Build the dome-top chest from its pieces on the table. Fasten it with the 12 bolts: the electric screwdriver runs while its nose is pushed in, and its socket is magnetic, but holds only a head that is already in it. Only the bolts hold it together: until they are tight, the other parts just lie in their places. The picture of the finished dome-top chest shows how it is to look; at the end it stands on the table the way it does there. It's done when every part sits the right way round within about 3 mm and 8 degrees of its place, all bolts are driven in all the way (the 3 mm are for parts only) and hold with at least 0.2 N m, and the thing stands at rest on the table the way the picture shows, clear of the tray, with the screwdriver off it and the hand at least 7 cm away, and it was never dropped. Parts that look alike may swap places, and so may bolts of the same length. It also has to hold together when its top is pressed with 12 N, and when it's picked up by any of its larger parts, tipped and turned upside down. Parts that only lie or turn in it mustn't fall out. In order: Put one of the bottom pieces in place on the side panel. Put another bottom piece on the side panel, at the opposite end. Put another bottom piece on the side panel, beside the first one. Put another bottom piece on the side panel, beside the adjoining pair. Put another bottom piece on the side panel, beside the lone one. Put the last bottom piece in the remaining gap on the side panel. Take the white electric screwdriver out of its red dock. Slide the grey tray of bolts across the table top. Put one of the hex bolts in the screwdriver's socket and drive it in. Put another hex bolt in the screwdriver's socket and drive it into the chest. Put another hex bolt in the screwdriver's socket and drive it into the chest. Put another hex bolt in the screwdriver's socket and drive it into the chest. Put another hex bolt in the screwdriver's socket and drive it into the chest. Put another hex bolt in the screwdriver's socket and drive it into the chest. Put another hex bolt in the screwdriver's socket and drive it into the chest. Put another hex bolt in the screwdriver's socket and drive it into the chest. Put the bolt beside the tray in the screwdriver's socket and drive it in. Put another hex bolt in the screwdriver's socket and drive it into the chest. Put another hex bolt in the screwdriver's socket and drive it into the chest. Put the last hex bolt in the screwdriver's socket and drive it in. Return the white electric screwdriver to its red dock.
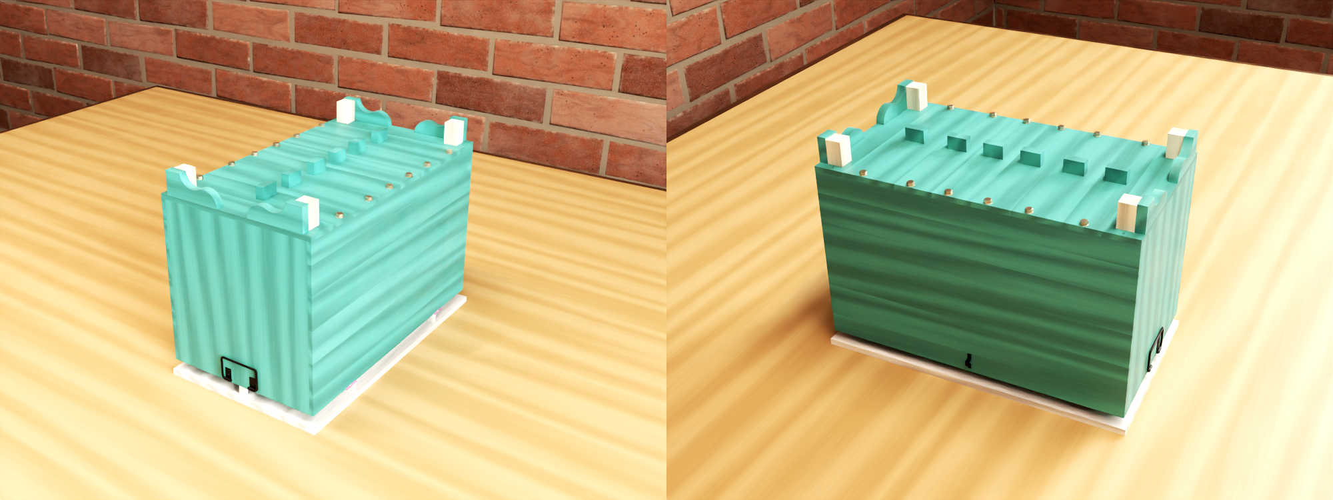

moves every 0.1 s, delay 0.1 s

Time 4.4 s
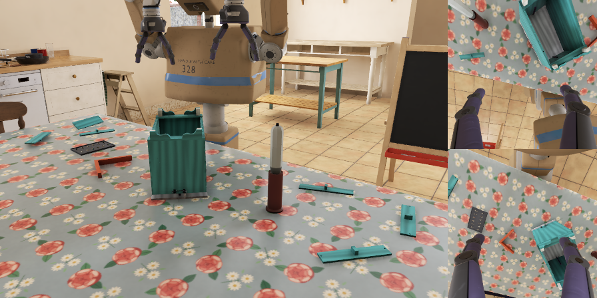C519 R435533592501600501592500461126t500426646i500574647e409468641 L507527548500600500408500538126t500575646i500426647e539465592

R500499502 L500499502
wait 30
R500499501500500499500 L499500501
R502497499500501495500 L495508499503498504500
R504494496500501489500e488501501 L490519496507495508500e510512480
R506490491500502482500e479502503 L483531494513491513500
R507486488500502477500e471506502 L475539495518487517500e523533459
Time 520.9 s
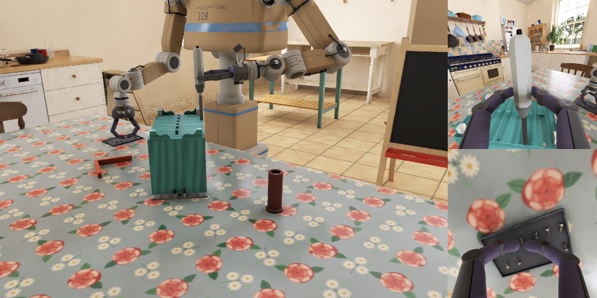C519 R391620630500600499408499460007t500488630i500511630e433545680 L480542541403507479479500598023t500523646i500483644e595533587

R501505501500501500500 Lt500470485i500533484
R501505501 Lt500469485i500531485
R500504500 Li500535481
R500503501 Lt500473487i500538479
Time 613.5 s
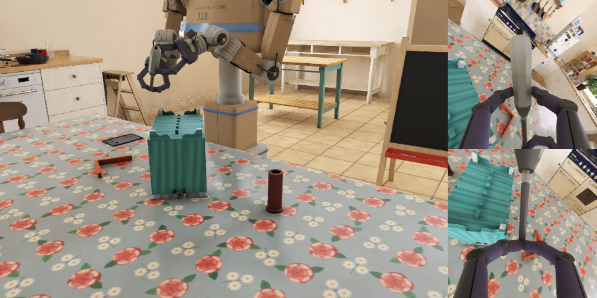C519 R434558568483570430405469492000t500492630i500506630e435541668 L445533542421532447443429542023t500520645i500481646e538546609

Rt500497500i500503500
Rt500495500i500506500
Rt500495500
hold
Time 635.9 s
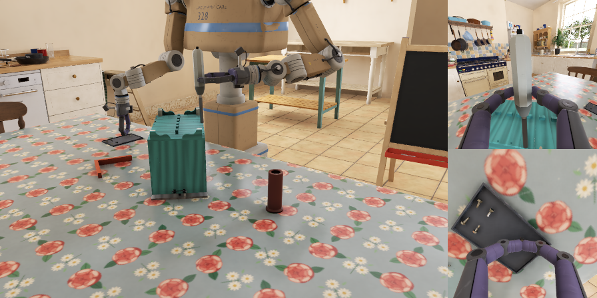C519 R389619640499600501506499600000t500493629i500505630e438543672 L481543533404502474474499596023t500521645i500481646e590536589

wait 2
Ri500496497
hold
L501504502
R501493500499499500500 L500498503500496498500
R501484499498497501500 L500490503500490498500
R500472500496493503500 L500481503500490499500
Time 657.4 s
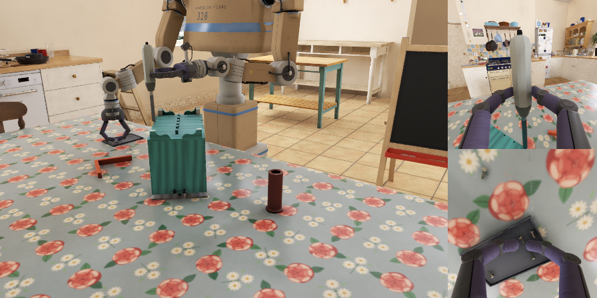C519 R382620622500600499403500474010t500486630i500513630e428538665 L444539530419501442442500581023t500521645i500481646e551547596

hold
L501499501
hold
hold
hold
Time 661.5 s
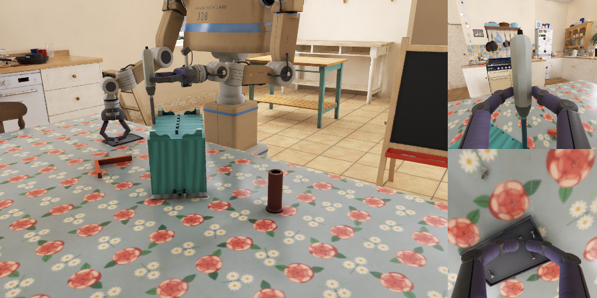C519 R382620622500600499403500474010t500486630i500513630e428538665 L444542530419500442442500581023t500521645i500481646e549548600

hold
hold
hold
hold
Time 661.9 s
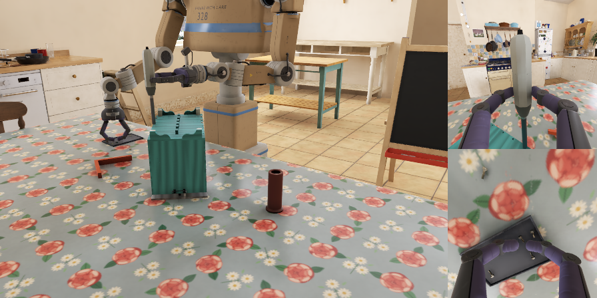C519 R382620622500600499403500474010t500486630i500513630e428538665 L444542530419500442442500581023t500521645i500481646e550548600

hold
hold
L501505501
hold
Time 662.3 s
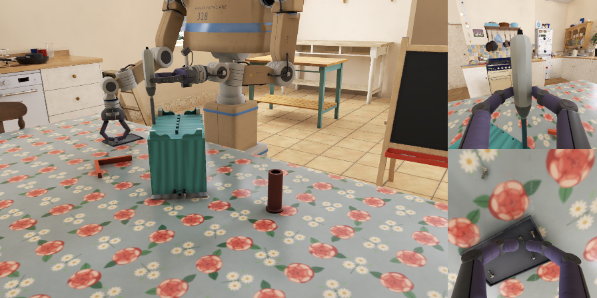C519 R382620622500600499403500474010t500486630i500513630e428538665 L444542530419500442442500581023t500521645i500481646e550548600

hold
hold
hold
hold
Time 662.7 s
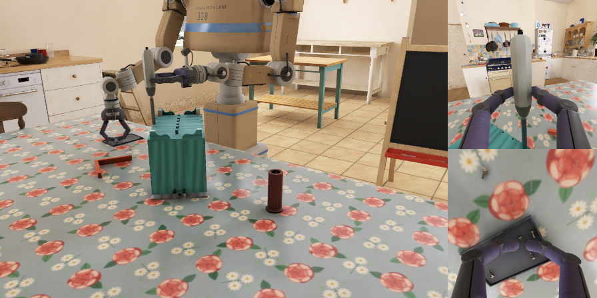C519 R382620622500600499403500474010t500486630i500513630e428538665 L444542530419500442442500581023t500521645i500481646e549548600

hold
hold
hold
hold
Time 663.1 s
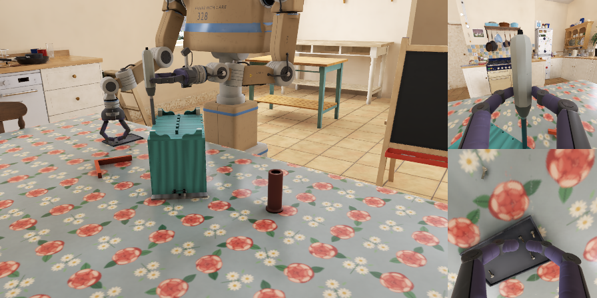C519 R382620622500600499403500474010t500486630i500513630e428538665 L444543530419500442442500581023t500521645i500481646e549548600

L502505501
hold
hold
hold
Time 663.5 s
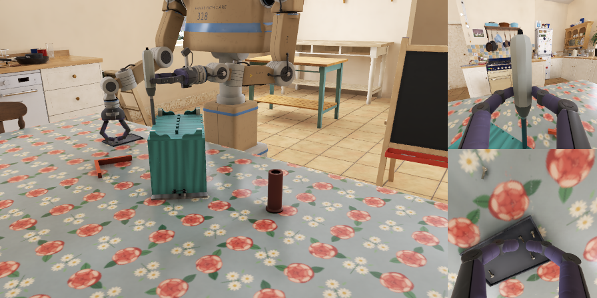C519 R382620622500600499403500474010t500486630i500513630e428538665 L444543530419500442442500581023t500521645i500481646e550548600

R501500500500501501500
R502503499500503501500 Li500535481
R502505500 Lt500469486i500532485
R501505501 L501505501t500469486i500534482
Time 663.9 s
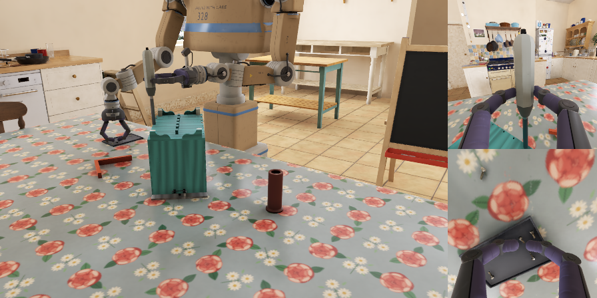C519 R383621621499600499403499477010t500486630i500513630e428538665 L444543530419500442442500581023t500523646i500483645e549548600

R501504501 Lt500471487i500536481
R501502500 Li500538479
R501501500 Lt500473487
hold
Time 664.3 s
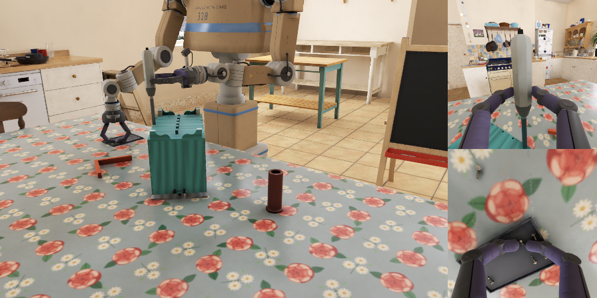C519 R383622622499600499403499477009t500487629i500513630e427538664 L444543530419500442442500581023t500521646i500481646e549548600

hold
R501500501t500502501i500498501
R501499501t500504501i500496501
hold
Rt500504500i500495500
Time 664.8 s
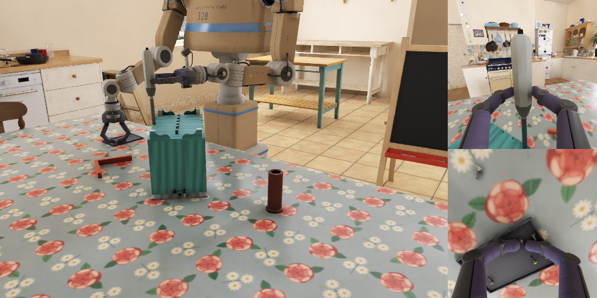C519 R383622621499600499403499477006t500489630i500511630e427538664 L444543530419500442442500581023t500521646i500481646e549548600

Rt500503500i500495500
Rt500503500i500495500
Rt500501500i500499500
Rt500500499i500498498
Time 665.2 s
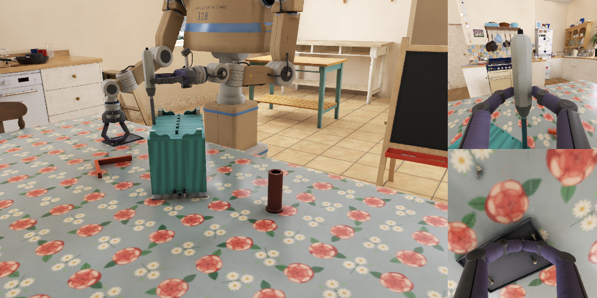C519 R383622621499600499403499477000t500492630i500507631e427538664 L444543530419500442442500581023t500521646i500481646e549548600

Rt500501498i500496497
hold
Rt500503499
R501496500i500495498
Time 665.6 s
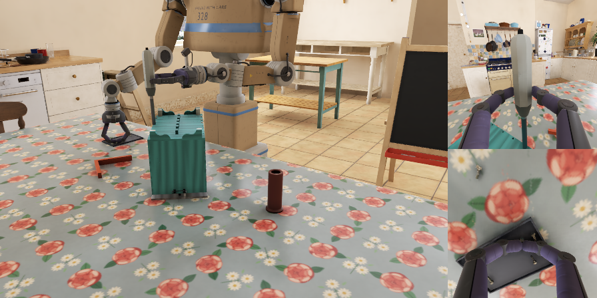C519 R383622622499600499403499477000t500492629i500506629e427538664 L444543530419500442442500581023t500521646i500481646e549548600

R501493500i500494497
R501490500t500504498i500493497
R501489501i500493496
R500492501t500504497
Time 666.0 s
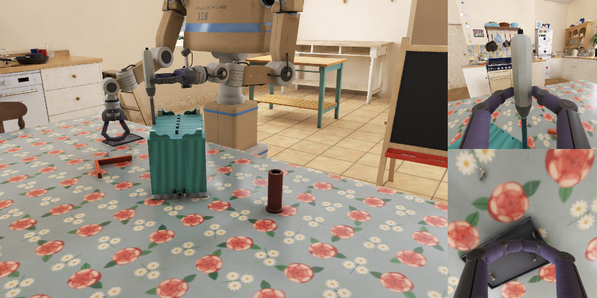C519 R383620621499600499403499477000t500492629i500506630e428538665 L444543530419500442442500581023t500521646i500481646e549548600

hold
hold
hold
hold
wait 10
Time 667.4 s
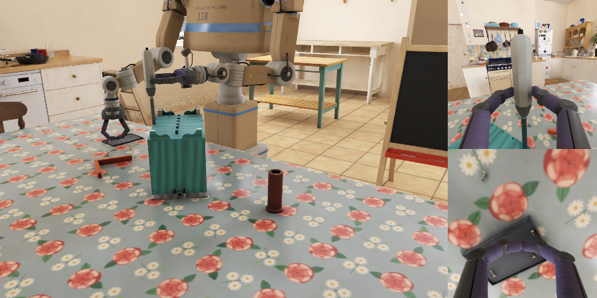C519 R382619622499600499403499477000t500492629i500506630e428539665 L444543530419500442442500581023t500521646i500481646e550548600

hold
hold
Li500537480
hold
hold
hold
hold
hold
hold
hold
hold
hold
Lt500472487
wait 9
L503504503499500500500
L505503505498500501500
L506502506497500502500
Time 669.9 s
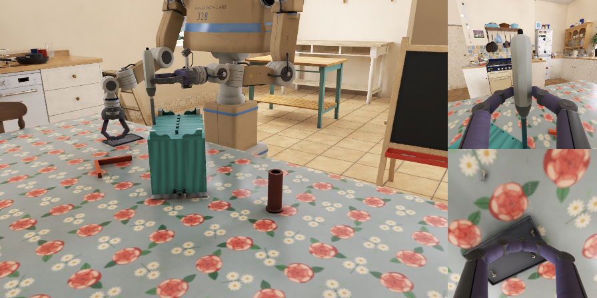C519 R382619622499600499403499477000t500492629i500506630e428539665 L444543531419498442442500581023t500521646i500481646e550548600

L505502506497500502500
L505502506497500502500
L505501506497500503500
L505501505497500503500
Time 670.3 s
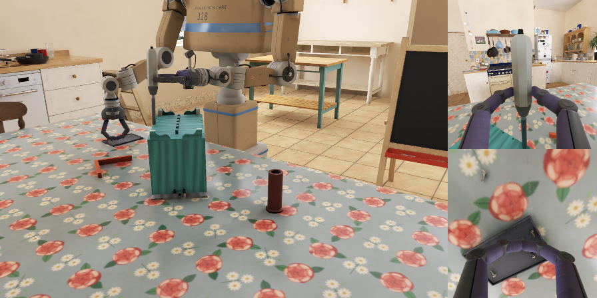C519 R382619622499600499403499477000t500492629i500506630e428539666 L446542533419492442442502581023t500521646i500481646e552548603

L504501504498500502500
L503500503
hold
hold
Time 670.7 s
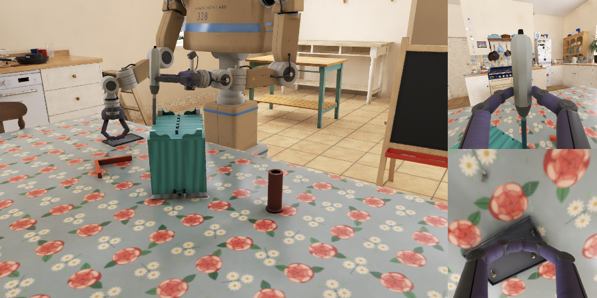C519 R382619621499600499403499477000t500492629i500506630e428539666 L447542534419489442441502581023t500521646i500481646e553548603

hold
L501501501500500500500t500472486
hold
L501500501
hold
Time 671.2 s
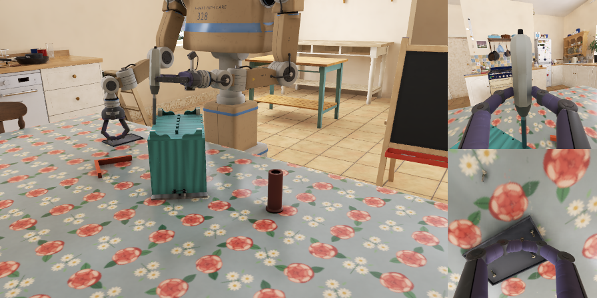C519 R383619622499600499403499477000t500492629i500506630e428539666 L447542534419489442441502581023t500520645i500481646e553548603

Lt500473487
hold
Li500538479
hold
Rt500504498
hold
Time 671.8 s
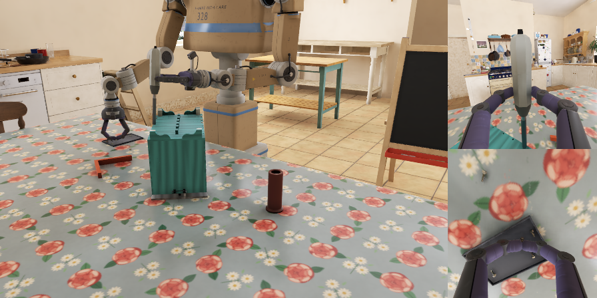C519 R382619621499600499403499477000t500492629i500506630e428539666 L447542534419489442441502581023t500520645i500481646e553548603

L501501501t500478490i500532485
Lt500491497i500513496
Lt500501500i500499500
Lt500503500i500498500
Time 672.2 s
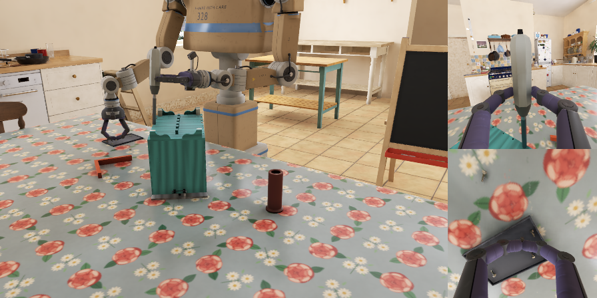C519 R382619622499600499403499477000t500493630i500506630e428539666 L447542534419489442441502581024t500520645i500480647e553548604

Lt500504500i500497500
hold
hold
Li500498500
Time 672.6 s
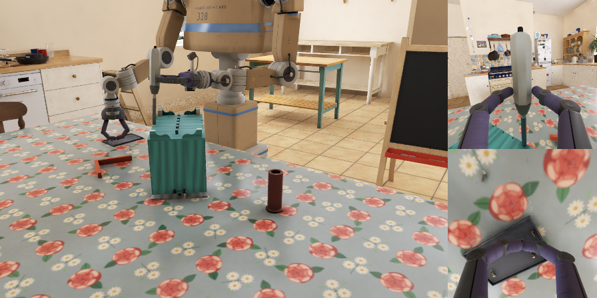C519 R382619621499600499403499477000t500493630i500506630e428539666 L447543534419489442441502581031t500525645i500477647e553548604

hold
L500497501499498500500
L500495501499497501500t500497501i500506500
L500496501499497501500t500496501i500506500
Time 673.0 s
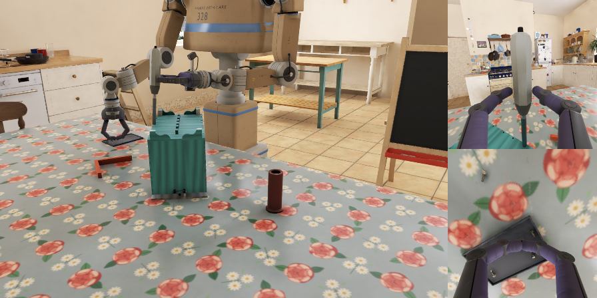C519 R383619621499600499403499477000t500493630i500506630e428539666 L447543534420489441441503580033t500525645i500475647e552548604

hold
Lt500499499i500502499
Lt500490496i500516494
Lt500479491i500530486
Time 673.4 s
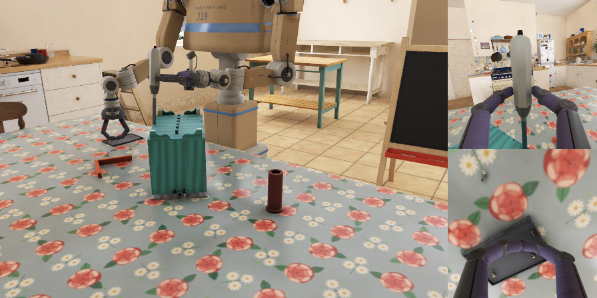C519 R382619622499600499403499477000t500493630i500506630e428539666 L447542534421488439439503579028t500523646i500479647e551548605

Lt500472487i500540478
Li500538478
Li500539478
hold
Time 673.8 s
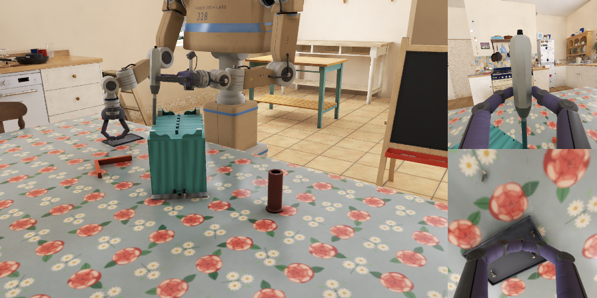C519 R382619621499600499403499477000t500493630i500506630e428539666 L447542534421488439439503579023t500521645i500481646e551548605

hold
hold
hold
hold
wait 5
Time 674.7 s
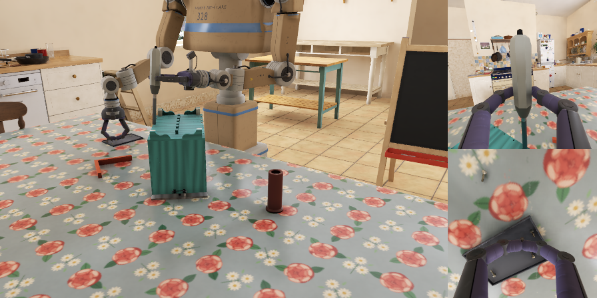C519 R382619621499600499403499477000t500493630i500506630e428539666 L447542534421488439439503579023t500521645i500481646e551548605

L500498500
L499498499502500499500
L498497497503500498500
L498497496504500497500
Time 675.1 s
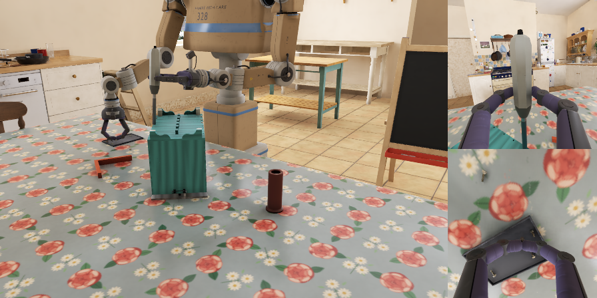C519 R383619622499600499403499477000t500493630i500506630e428539666 L446542534421489439439502579023t500521645i500481646e551548605

L497497496504500497500
L497497496503500497500
L497497496503500497500
L498497496503500498500
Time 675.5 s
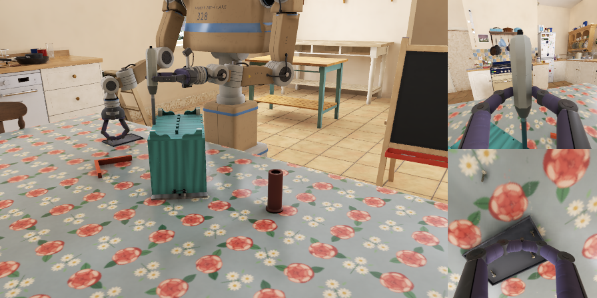C519 R382619621499600499403499477000t500493630i500506630e428539666 L445542531421496439439501579023t500521645i500481646e549548604

L499497498503500499500
L500496499
L501494501
L501493501
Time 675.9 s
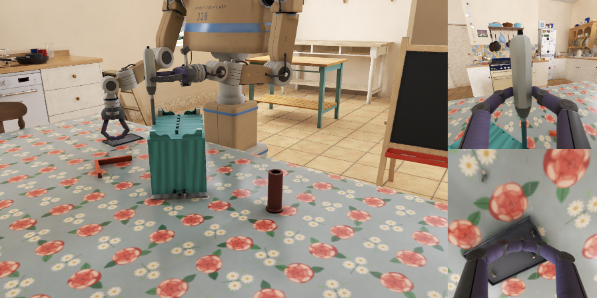C519 R382619621499600499403499477000t500493630i500506630e428539666 L444541530421500439439499579023t500521645i500481646e548548603

L501492501
L501492501
hold
L501496501
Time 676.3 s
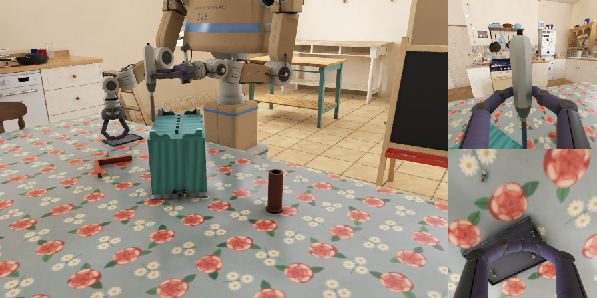C519 R382619621499600499403499477000t500493630i500506630e428539666 L444539531421500439439499579023t500521645i500481646e548548603

hold
hold
Ri500492495
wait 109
R501492501 L501492501
R502483501499500501500 L501483501
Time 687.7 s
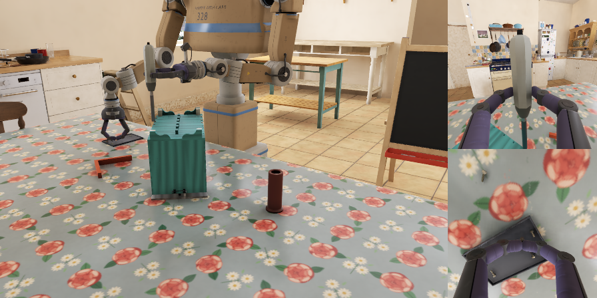C519 R382618621499600499403499477000t500493630i500506630e428539666 L444538531421500439439499579023t500521645i500481646e548548603

R504472499497500502500 L501475501
R508463496495500503500 L502472501
R513457492493499503500 L501476501503502505500
R516456490492499504500 L500485502508506511500e504499489
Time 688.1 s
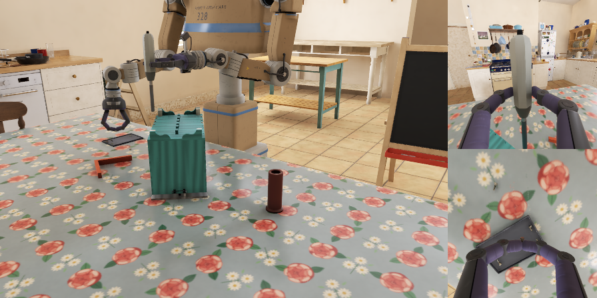C519 R385604620495600492403494477000t500493630i500506630e432543673 L444529531420499439439497580023t500521645i500481646e546548602

R519455487491499504500 L499494502511508516500
R522457484491500504500 L498500503513509517500
R525458481490499504500 L497502504513510517500
R527461480490499505500 L497503504513511516500
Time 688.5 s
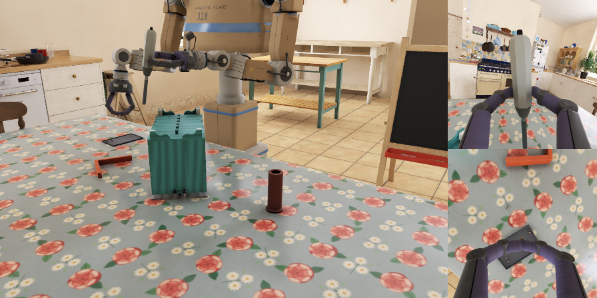C519 R392589614490598481404485477000t500493630i500506630e432544678 L443528532415490447451473583023t500520645i500481646e548548599

R528464478490499505500 L497504505513511515500t500474488
R529467476490500505500 L497505505514512514500
R529467473489500504500 L496505506514512514500
R528469472490499504500 L496505505514512513500
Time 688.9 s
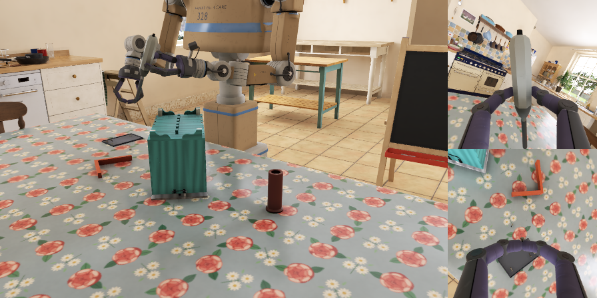C519 R405573603482592466406474480000t500493629i500506630e427544681 L441530534411479460476446581023t500520645i500481646e549547596

R527470470491499504500 L496506506514513512500
R526472469491499504500 L496507506514514512500
R524473468491499504500 L495507507515514512500
R521477468493499503500 L495508508514514511500
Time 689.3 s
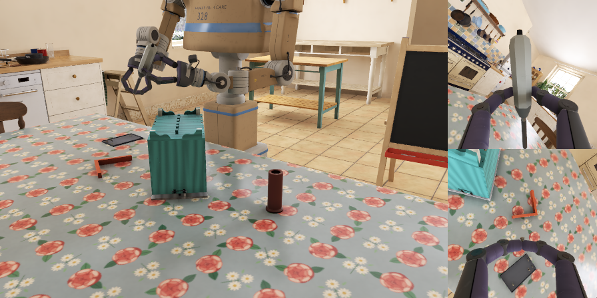C519 R414564592478587456407467482000t500493629i500506630e422541676 L439533536409471471499431572023t500520645i500480646e548546593

R517480471494499502500 L495508509514515510500
R512485478496499501500 L496507509514515509500
R507491488 L496506511511512506500
R504495496 L496505513506507504500
